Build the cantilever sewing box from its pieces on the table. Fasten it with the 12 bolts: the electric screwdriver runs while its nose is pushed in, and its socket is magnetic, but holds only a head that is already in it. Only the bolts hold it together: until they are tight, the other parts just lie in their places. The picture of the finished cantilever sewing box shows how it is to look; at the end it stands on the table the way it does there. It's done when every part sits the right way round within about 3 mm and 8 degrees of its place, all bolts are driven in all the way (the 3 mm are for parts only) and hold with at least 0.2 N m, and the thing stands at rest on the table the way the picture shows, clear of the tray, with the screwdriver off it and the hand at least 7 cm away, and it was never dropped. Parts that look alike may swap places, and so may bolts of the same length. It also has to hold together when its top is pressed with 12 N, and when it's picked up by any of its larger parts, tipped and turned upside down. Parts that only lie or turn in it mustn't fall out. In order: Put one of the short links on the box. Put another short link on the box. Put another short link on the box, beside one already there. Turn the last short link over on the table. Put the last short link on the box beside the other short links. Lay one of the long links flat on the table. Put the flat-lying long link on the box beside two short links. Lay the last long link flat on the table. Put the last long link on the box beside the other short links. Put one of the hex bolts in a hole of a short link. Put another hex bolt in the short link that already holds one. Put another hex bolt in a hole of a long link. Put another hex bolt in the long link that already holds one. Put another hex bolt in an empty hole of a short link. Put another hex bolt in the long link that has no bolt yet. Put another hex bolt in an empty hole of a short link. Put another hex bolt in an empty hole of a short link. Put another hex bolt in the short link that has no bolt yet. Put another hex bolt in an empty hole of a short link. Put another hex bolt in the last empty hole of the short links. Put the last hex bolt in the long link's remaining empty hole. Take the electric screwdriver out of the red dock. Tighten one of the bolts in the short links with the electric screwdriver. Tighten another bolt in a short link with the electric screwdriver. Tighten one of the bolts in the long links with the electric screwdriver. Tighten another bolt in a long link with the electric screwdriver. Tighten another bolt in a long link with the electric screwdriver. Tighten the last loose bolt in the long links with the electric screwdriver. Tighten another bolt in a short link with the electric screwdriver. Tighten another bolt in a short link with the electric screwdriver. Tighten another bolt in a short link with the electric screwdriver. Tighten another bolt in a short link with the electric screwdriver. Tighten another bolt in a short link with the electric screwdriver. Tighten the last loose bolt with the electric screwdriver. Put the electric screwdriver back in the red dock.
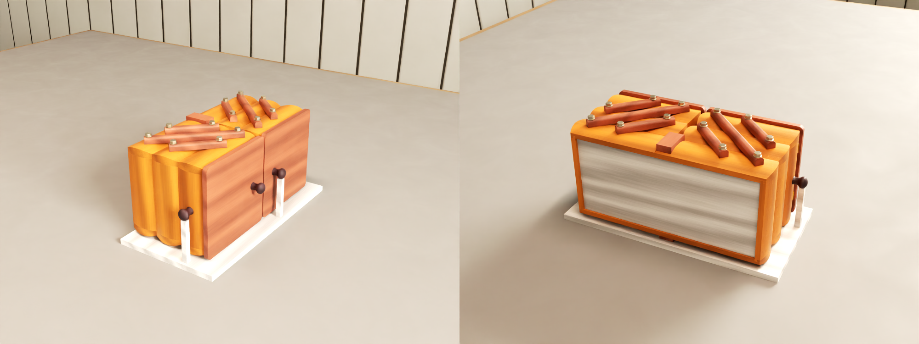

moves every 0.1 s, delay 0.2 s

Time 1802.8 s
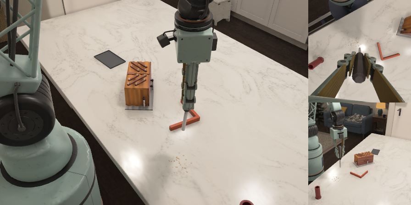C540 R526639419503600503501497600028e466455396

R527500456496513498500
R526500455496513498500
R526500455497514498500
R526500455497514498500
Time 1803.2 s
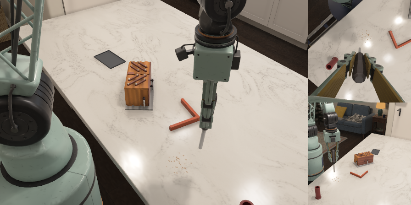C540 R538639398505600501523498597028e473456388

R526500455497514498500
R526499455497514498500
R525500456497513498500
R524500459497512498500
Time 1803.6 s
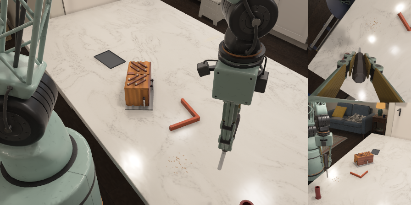C540 R548640381506600500540498592028e479458382

R521500464497511498500
R516500471497509498500
R512499479497506498500
R508499487497504498500
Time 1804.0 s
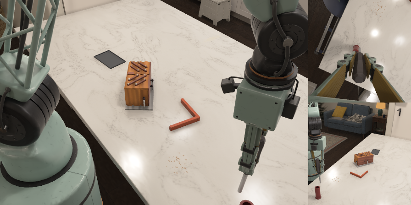C540 R559640363507600498557497582028e486461373

R504499494498502499500
R502499498
hold
hold
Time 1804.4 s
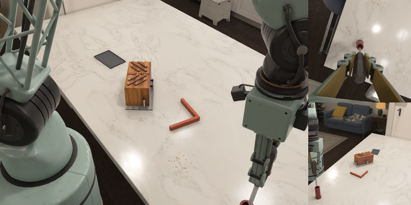C540 R561640358508600496561498579028e487461372

hold
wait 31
R499501500
R499502501
R498506502
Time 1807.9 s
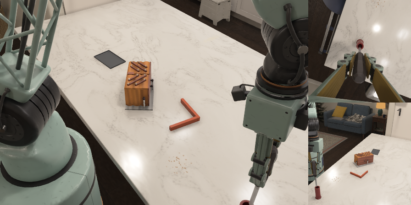C540 R562640358508600496561498579028e487461372

R497509503
R497515502
R497520502
R499525502
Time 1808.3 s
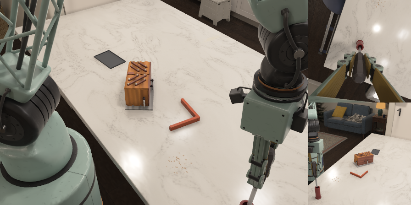C540 R561643358509600495561498579028e489462372

R499527501
R499528501
R499527501
R500525501
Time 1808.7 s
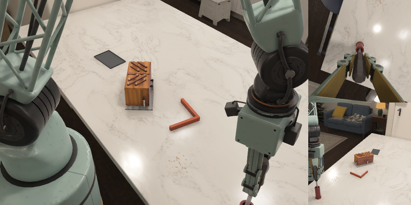C540 R560653359508600495561499579028e498466371

R500521500
R500516500
R499511500
R499508500
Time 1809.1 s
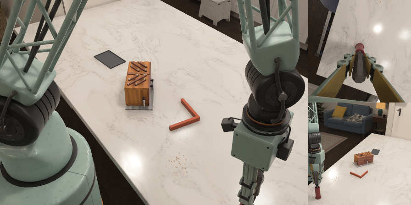C540 R560666359508600495561499579028e510473370

R500506500
R499503500
hold
R498501500
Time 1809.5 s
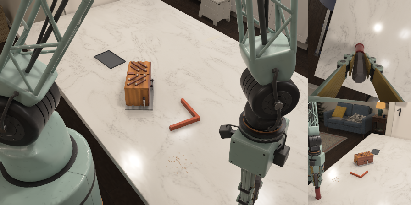C540 R560669359510599495561498579028e512475369

hold
hold
hold
hold
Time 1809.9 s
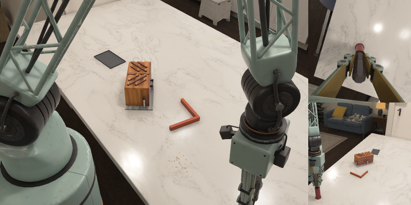C540 R560669359510599495561498579028e513475369

hold
hold
hold
R498501501500500502523
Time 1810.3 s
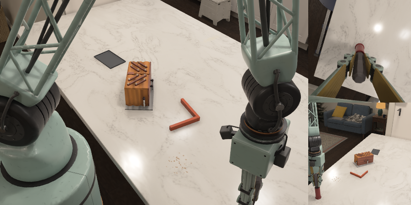C540 R560669359509599495561498579028e513475369

hold
hold
hold
hold
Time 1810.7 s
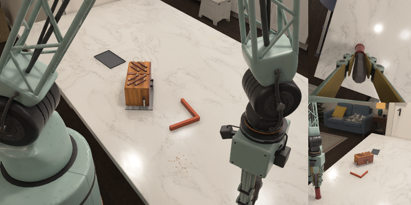C540 R560669359508600495561499579040e513475369

hold
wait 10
R500499500
R500498500
R500492499
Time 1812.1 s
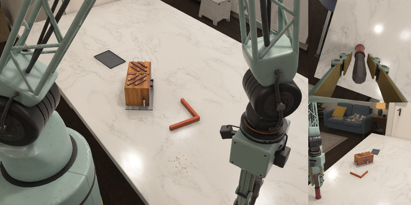C540 R560669359508600495561499579052e513475369

R500485499
R500475500
R500469500
R500465500
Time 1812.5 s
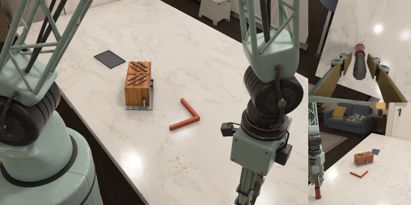C540 R560665359508600495561499579052e507471370

R500463500
R500461501
R500461500
R501464500
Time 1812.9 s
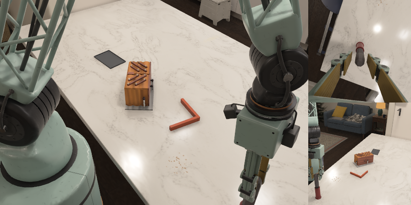C540 R560649359508600495561499579052e492463372

R501469500
R500477500
R500485500
R501493500
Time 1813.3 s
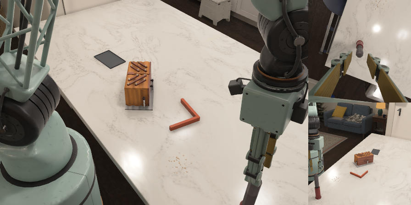C540 R560636359508600495561499579052e482459373

hold
hold
hold
hold
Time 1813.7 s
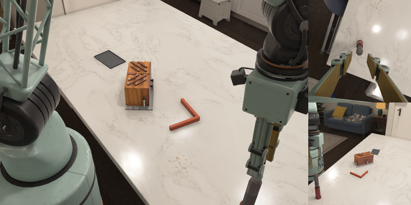C540 R560632359508600495561499579052e479458374

hold
hold
hold
hold
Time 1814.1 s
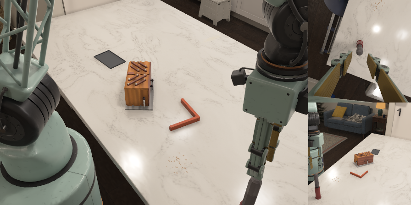C540 R560632359508600495561499579052e479458374

hold
hold
hold
hold
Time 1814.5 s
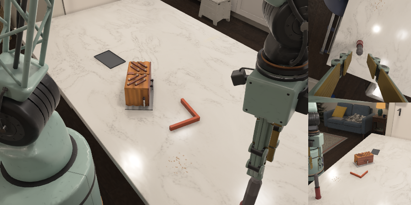C540 R560632359508600495561499579052e479458374

done
